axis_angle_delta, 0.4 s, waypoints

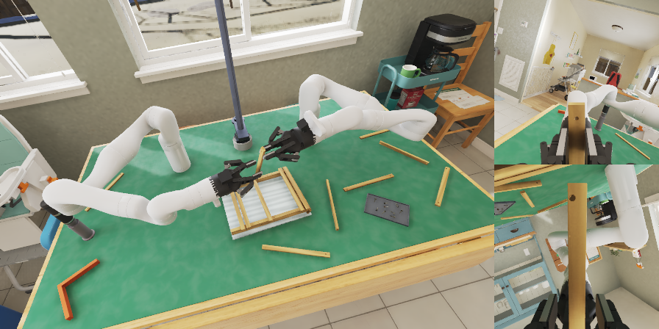R 403 -23 233, -26 97 0, -91 -25 33, 38. L 419 31 316, 26 -97 1, -91 -24 33, 15. Camera 908 -95 795, -69 8 -72, 21 97 -10

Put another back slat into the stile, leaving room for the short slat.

right position: -2.6 -11.5 -1.5; rotation: -0.65 -0.76 0.08 12.4; gripper: 3.8
left position: -2.2 -0.9 -4.2; rotation: 0.77 -0.61 -0.18 27.4; gripper: 0.0
